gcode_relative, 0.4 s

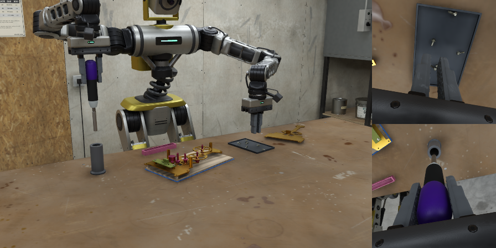R 448 -415 293, -2 1 -100, 0 -100 -1, 34. L 475 177 64, 0 0 -100, 8 -100 0, 11. Base. Camera 1567 -703 450, -85 46 -25, 47 88 -1

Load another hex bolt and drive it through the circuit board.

T1 G91 G1 X0.0 Y0.0 Z0.0 A0.0 B0.0 C0.0 S0.0
T2 G91 G1 X0.3 Y3.2 Z-16.5 A-0.1 B0.0 C6.3 S10.9
